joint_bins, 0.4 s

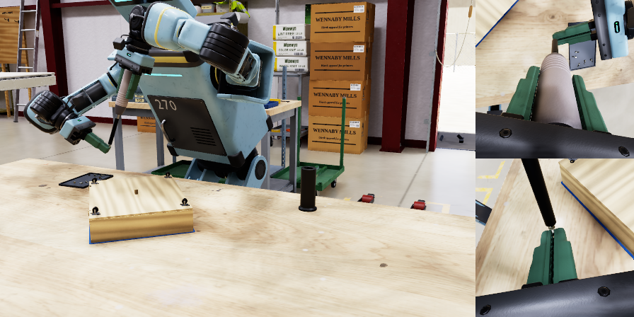R joints 84 31 -59 104 108 -77 122, 407 -8 887, -41 70 -58, 86 50 0, 2. L joints 132 33 -72 129 101 -87 99, 370 52 1050, 18 -29 -94, -4 -96 29, 34. Torso joints 368. Base. Camera 1254 1145 1168, -77 -60 -22, -61 79 -1

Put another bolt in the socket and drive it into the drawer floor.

130 127 129 129 129 128 131 1 125 129 130 128 127 127 101 1 128 128 128 128
